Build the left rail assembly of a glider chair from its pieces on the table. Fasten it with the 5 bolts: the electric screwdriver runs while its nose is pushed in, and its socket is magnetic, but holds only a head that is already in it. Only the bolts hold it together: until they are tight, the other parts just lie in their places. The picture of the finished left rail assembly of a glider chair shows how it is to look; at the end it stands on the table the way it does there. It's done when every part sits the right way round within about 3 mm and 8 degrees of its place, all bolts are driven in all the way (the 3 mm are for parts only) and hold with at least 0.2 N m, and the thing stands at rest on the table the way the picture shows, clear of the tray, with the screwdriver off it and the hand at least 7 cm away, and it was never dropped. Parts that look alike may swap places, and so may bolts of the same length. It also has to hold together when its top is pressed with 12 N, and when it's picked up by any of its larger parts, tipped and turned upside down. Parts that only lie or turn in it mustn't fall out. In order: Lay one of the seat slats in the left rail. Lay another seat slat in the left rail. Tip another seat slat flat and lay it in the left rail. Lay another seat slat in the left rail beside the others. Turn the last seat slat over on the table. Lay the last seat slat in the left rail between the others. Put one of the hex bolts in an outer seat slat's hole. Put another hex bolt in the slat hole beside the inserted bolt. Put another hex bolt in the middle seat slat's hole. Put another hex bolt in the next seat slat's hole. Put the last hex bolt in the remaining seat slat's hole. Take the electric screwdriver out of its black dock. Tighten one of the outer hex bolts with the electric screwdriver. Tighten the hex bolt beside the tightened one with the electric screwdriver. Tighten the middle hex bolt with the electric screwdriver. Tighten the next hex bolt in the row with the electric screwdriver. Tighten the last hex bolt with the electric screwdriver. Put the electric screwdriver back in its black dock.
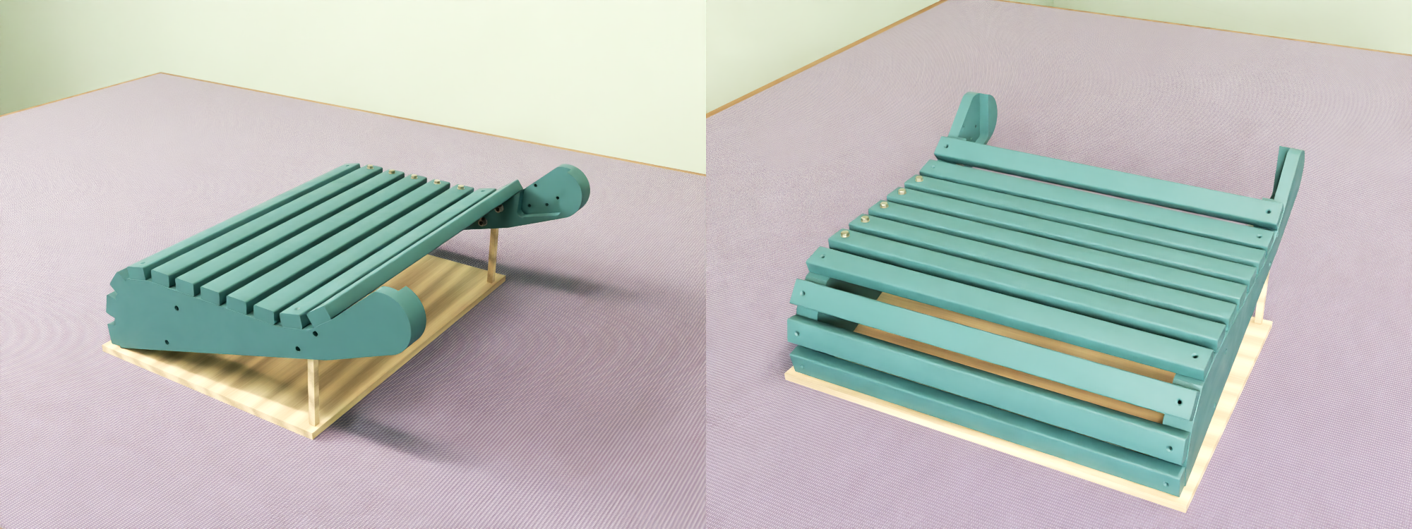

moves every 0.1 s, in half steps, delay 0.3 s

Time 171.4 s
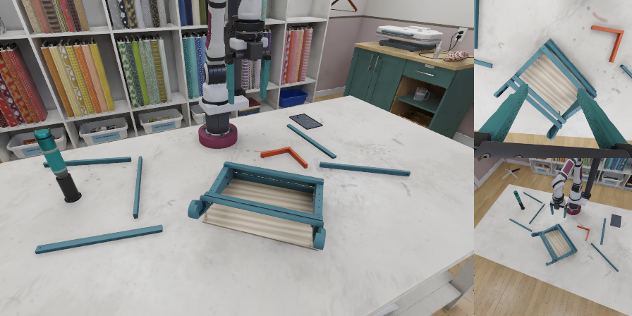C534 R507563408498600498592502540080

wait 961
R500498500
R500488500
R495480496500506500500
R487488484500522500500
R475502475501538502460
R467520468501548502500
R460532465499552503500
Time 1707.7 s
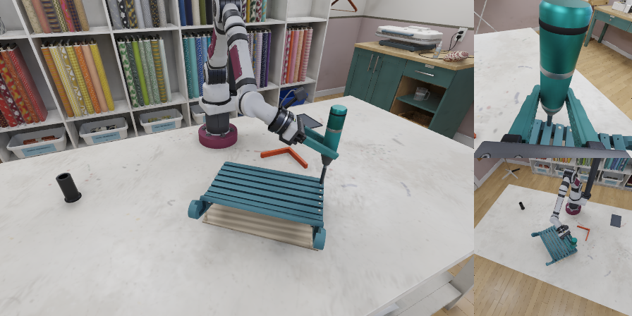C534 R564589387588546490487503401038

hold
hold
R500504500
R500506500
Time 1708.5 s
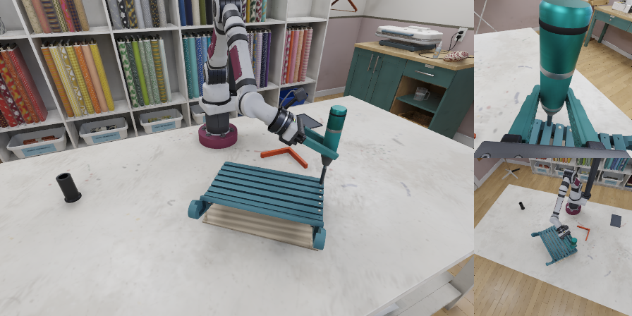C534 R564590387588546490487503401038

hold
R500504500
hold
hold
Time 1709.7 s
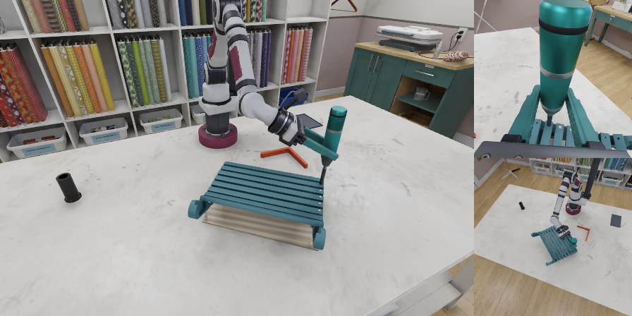C534 R564590387588546490487503401038

hold
hold
R500504500
hold
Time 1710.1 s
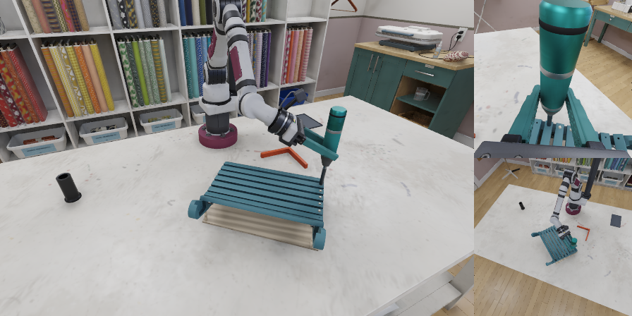C534 R564590388588546489487503401038

hold
hold
R500506500
hold
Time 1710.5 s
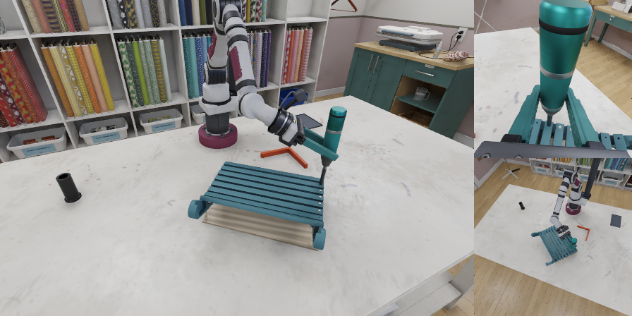C534 R564590387588546490487503401038

hold
hold
hold
hold
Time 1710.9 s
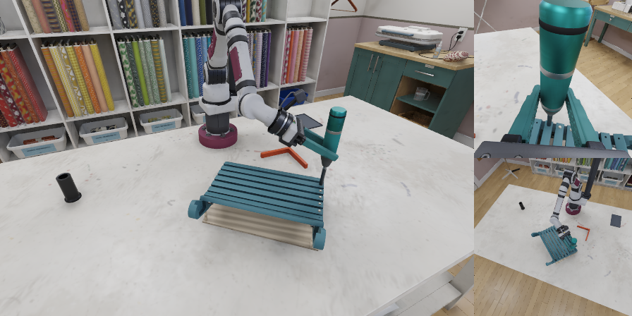C534 R564590387588546490487503401038

hold
R500506500
hold
hold
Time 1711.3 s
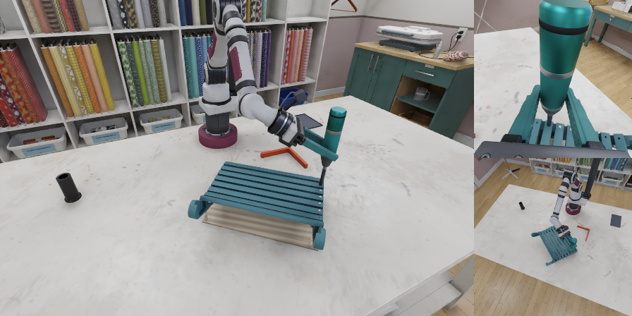C534 R564590387588546490487503401038

hold
hold
hold
hold
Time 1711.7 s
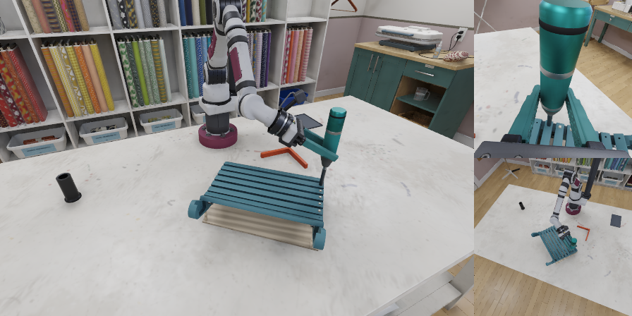C534 R564591387588546490487503401038

R501506502
hold
hold
hold
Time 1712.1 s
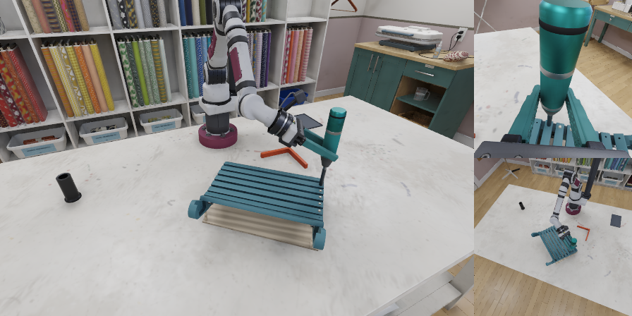C534 R564591387588546490487503401038

hold
R500504500
hold
hold
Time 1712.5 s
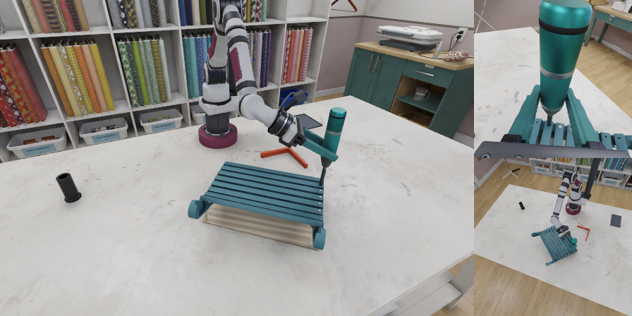C534 R564591388588546490487503401038

hold
hold
hold
hold
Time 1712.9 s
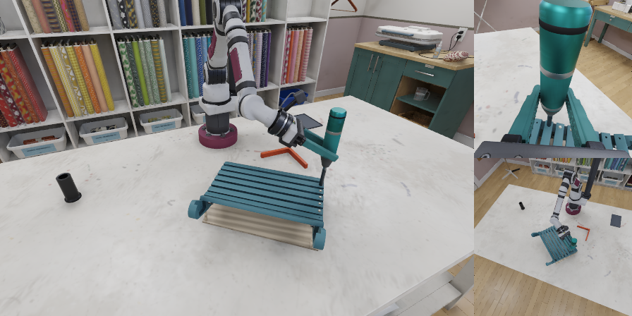C534 R564591387588546490487503401038

hold
hold
hold
hold
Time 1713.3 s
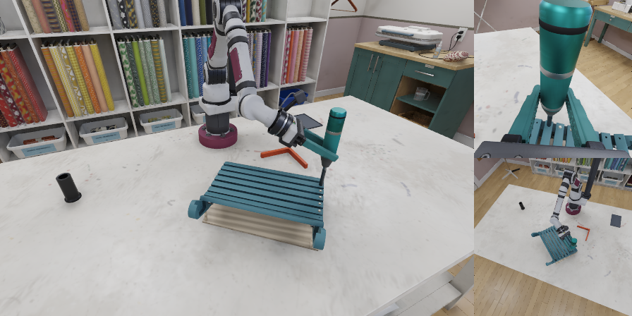C534 R564591387588546490487503401038

hold
hold
hold
hold
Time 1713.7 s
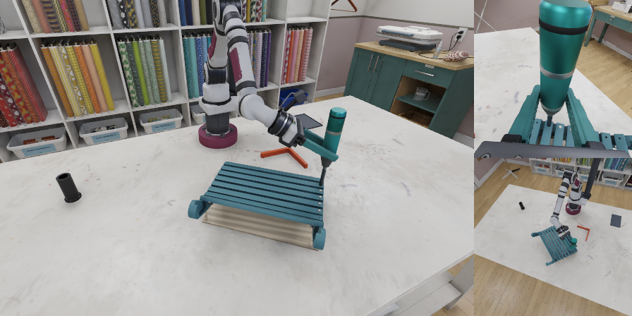C534 R564591387588546490487503401038

hold
hold
hold
hold
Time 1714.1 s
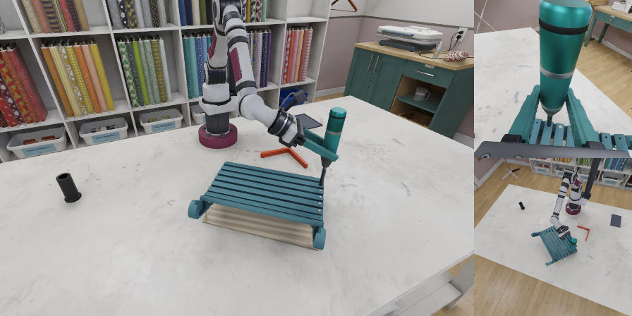C534 R564591387588546490487503401038

hold
hold
hold
hold
